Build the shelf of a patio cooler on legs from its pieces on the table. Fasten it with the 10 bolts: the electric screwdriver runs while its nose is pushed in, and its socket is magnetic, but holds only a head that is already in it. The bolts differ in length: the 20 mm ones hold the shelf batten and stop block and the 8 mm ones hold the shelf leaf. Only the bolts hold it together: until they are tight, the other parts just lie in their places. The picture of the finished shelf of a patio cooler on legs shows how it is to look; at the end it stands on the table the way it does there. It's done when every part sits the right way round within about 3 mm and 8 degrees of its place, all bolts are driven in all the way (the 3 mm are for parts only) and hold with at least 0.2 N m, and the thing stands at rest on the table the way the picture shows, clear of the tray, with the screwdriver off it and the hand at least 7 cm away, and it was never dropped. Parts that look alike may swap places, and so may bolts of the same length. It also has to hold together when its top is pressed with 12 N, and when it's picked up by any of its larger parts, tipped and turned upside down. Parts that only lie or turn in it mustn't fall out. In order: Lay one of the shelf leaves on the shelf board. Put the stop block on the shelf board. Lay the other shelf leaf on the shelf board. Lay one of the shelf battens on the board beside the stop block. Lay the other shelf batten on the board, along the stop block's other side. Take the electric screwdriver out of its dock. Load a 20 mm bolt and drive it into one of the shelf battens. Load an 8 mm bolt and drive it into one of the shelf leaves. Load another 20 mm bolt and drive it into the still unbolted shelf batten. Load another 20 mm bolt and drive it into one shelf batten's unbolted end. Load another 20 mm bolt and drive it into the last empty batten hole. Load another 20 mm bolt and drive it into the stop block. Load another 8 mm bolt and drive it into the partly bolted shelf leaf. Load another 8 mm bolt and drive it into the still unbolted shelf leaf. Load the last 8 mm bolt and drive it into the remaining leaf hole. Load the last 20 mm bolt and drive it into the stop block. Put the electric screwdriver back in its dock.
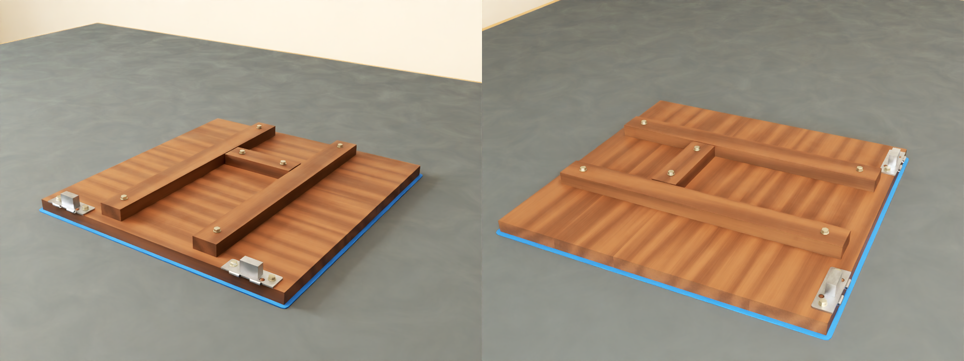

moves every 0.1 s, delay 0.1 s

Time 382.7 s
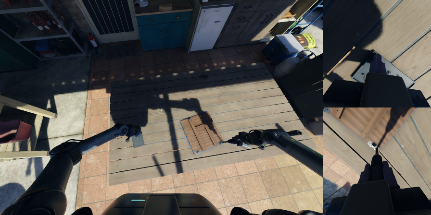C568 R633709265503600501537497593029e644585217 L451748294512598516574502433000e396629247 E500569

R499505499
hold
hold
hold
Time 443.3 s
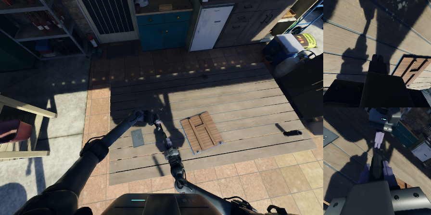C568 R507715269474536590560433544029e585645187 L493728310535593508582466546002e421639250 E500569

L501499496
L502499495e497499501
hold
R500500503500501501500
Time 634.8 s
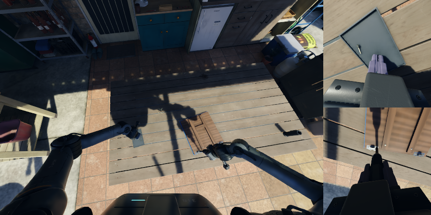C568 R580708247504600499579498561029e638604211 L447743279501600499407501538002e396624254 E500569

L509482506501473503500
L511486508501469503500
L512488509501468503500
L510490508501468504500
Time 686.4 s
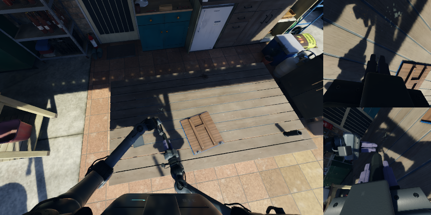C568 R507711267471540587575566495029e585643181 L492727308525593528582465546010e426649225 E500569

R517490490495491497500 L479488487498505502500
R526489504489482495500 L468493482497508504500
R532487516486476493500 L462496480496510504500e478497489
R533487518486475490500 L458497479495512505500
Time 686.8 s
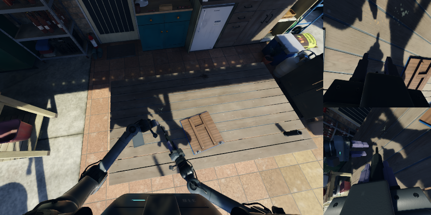C569 R517707267455555570580560504029e609634189 L480723300523595521588470538040e418648219 E500569

R531487517488476489500 L457498479495512505500
R531487516489478489500 L461498480496510505500
R532488516491479489500 L464498482497509505500
R531490515492480488500 L464499482497510505500
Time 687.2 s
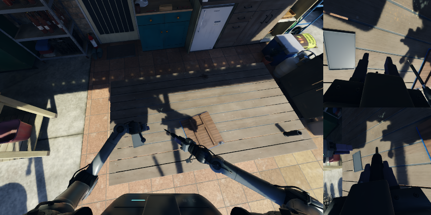C568 R528702272447572544584550521029e626622204 L465721293519597513594478526040e411646216 E500569

R531490515492480487500 L463499481497510505500
R532489516493480487500 L463498481497509505500e477490496
R535489516494479486500 L462498481497509505500
R536488517495478484500 L460498480497511505500
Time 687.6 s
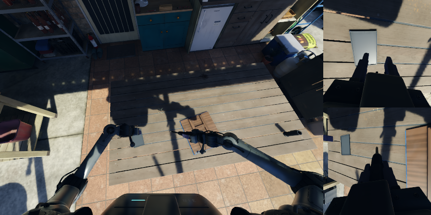C568 R544698278454587516582535546029e633610222 L446720284512599507599487511040e399641212 E500569

R539487519496476482500 L457498478497511506500
R541485521498474481500 L455495479497511506500
R544483522500474481500 L456495479498512506500
R545483523501474481500e495486532 L460496479499511506500
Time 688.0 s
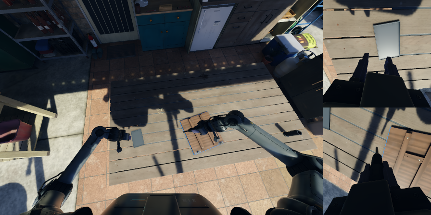C568 R560693285474597501569518570029e631608234 L430719276505600502600495496040e390636209 E500569

R543487523503475481500e497480532 L469499482499508505500
R539491524504477483500e499476527 L478499490499506504500
R529500518504483488500e499482518 L488499495
R515510509502492494500
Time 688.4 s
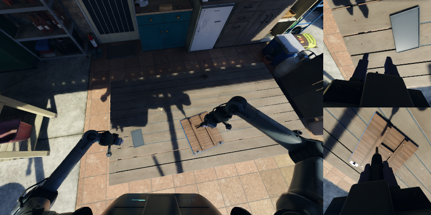C568 R579689295502600501540498592029e630598248 L417718269498600500599502484040e380628205 E500569

R505512502
hold
hold
hold
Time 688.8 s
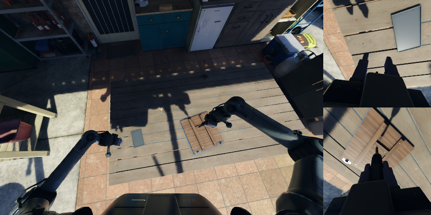C568 R581692295503600501538497592029e629599249 L417718269498600500599502484040e380628205 E500569

R500499500500499500500
hold
hold
hold
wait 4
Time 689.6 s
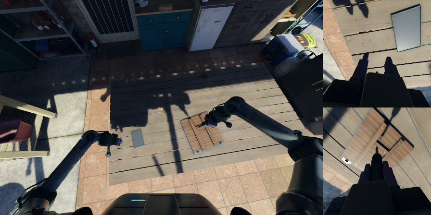C568 R581692295503600501537497593029e629599249 L417718269498600500599502484040e380628205 E500569

hold
hold
hold
hold
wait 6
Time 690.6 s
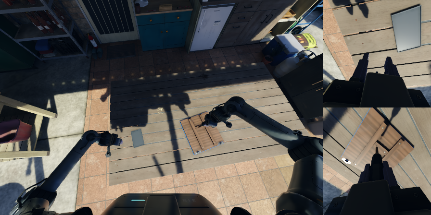C568 R581692295503600501537497593029e629599249 L417718269498600500599502484040e380628205 E500569

hold
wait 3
R500503501
R501509501
R500511500
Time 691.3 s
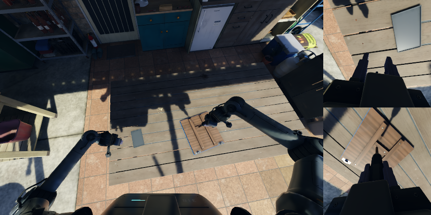C568 R581693295503600501537497593029e629599249 L417718269498600500599502484040e380628205 E500569

R501510499
R500506499
R500502499 L500500500
hold
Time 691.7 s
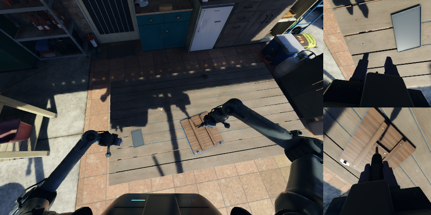C568 R581698295503600501537497593029e628601248 L417718269498600500599502484040e380628205 E500569

R501499500
hold
hold
hold
hold
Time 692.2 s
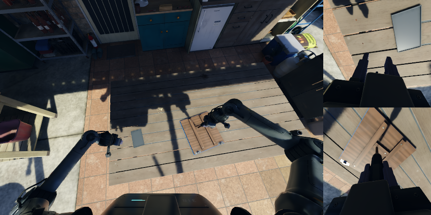C568 R581698295503600501537497593029e628601248 L417718269498600500599502484040e380628205 E500569

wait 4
R500501501
R500504501
R500504500
hold
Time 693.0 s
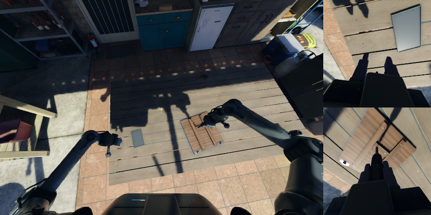C568 R581699295503600501538497593029e628602249 L417718269498600500599502484040e380628205 E500569

R500500500
hold
hold
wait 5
R500501500
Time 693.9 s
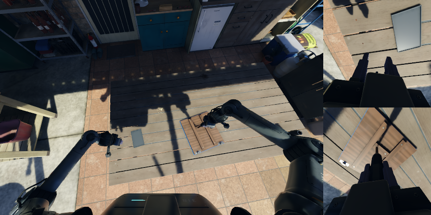C568 R581699295503600501537497593029e628602248 L417718269498600500599502484040e380628205 E500569

R500506500
R500511500
R500512500
R500510500
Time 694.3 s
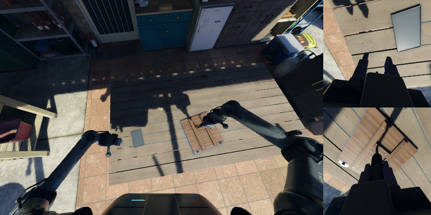C568 R581703295503600501537498593029e627603249 L417718269498600500599502484040e380628205 E500569

R499507500
R499505499
hold
R500504499
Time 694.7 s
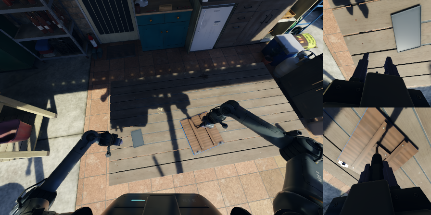C568 R581703296504600501537498593029e626604249 L417718269498600500599502484040e380628205 E500569

R500504499
hold
hold
R500505499
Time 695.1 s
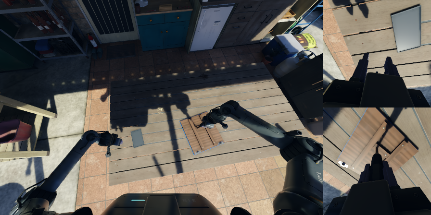C568 R581703295504600501537498593029e627604249 L417718269498600500599502484040e380628205 E500569

hold
hold
hold
hold
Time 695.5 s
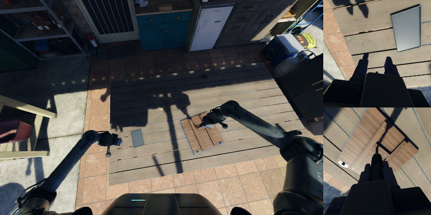C568 R581703295503600501537498593029e627604249 L417718269498600500599502484040e380628205 E500569

hold
hold
hold
hold
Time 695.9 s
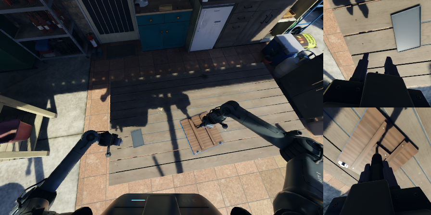C568 R581703295504600501537498593029e627604249 L417718269498600500599502484040e380628205 E500569

hold
hold
R500504500
hold
